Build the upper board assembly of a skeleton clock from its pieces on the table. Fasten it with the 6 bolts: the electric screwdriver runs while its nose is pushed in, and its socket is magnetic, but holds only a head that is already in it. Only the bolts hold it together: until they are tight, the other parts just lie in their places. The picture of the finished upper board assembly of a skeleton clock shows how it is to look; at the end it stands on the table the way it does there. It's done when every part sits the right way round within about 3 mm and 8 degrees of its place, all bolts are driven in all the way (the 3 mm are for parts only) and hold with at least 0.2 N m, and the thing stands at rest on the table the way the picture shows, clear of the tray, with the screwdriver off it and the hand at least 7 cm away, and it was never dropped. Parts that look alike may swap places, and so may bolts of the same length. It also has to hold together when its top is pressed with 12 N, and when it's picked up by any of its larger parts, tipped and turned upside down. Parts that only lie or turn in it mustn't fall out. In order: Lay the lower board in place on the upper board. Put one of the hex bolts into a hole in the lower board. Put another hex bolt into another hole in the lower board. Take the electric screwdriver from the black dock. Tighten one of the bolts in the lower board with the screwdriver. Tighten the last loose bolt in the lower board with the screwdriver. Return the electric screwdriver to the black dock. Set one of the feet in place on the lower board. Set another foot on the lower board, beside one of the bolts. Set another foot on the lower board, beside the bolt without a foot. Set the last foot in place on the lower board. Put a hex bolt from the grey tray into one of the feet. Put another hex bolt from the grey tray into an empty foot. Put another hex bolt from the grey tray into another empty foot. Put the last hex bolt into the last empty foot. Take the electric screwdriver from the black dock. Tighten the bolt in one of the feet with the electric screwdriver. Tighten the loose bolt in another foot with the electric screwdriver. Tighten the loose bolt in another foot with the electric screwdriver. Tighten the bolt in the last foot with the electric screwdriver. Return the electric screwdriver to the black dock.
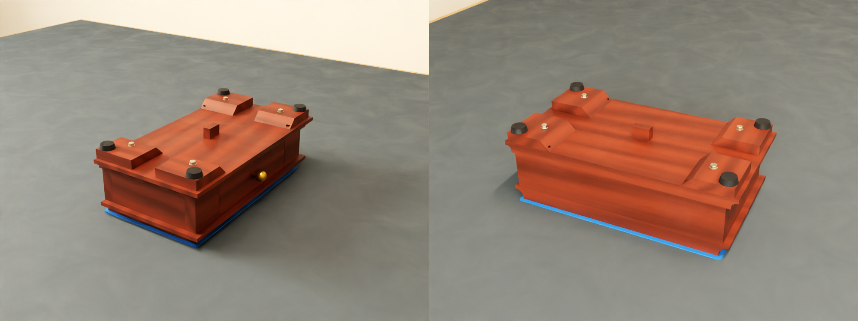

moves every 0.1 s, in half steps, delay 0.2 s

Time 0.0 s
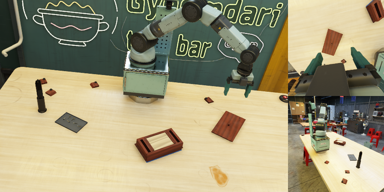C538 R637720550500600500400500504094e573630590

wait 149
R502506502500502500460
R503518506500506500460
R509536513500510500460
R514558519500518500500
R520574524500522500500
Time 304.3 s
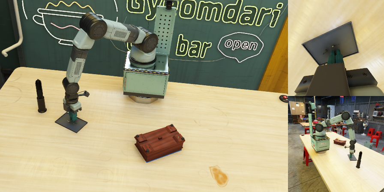C538 R430788558500600501425500566006e457654574

R482474504
R457484506
R447498509
R455508508
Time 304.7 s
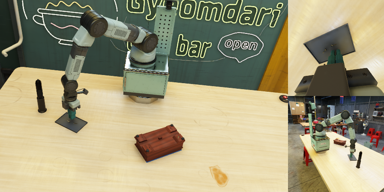C538 R428784559500600501425500566006e458651575

R474512504
R488516501
R496514500
hold
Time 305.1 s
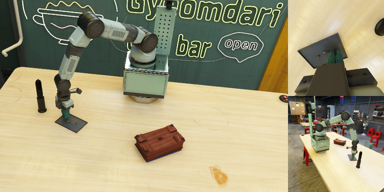C538 R420786560501600501425500566006e454655577

R500502500
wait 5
R500502500
R500504500
R500506500
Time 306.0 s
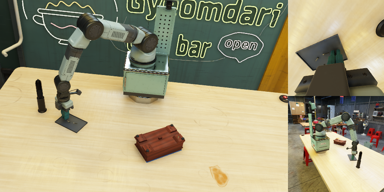C538 R420787560500600501425500566006e453656577

hold
R500502498
R500500500
hold
hold
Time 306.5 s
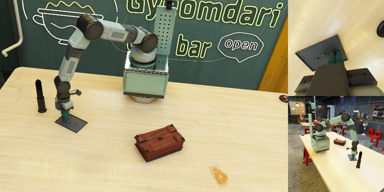C538 R420788560501600501425500566006e453657577

hold
hold
hold
R500500500500500500514
R500500500500500500507
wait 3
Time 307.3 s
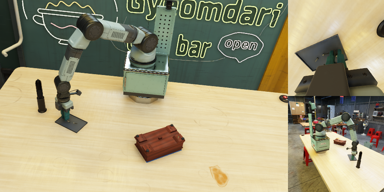C538 R420788560501600501425500566019e453657577

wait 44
R500498500
R500486498
R502470498498500500517
R509468509496500502500
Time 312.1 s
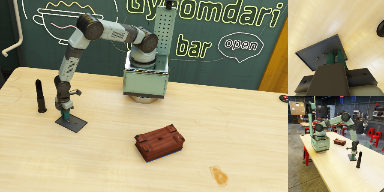C538 R420788560501600501425500566013e453657577

R516476522493500505500
R516496518
R507510509498502502500
R502512502
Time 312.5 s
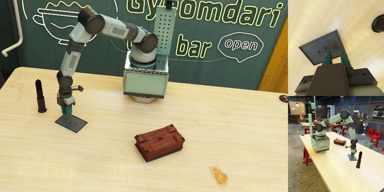C538 R422782562498600497425500566030e454651580

R500506500
hold
hold
hold
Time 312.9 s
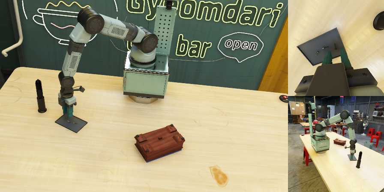C538 R422784563498600497425501567030e454651581

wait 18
R500500500500500500483
R498502502
hold
R498504502
R500504500
R500504500
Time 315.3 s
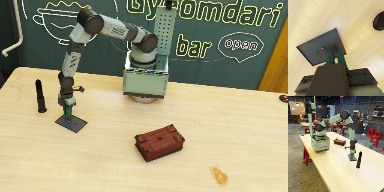C538 R422784563498600497425501567013e453651581

R500504500
R500508500
R500510500
R500508500
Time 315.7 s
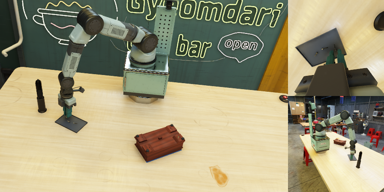C538 R422785563498600497425501567013e453652581

R500508500
hold
R500506500
hold
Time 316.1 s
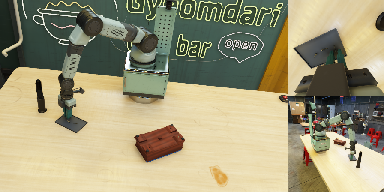C538 R422787563498600497425501567013e452654581

R500504500
R500504500
R500500500
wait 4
R500500500500500500487
hold
hold
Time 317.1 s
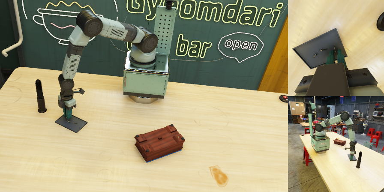C538 R422788563498600497425501567013e452654580

hold
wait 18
R500498500
R500484500
R504468498500498500500
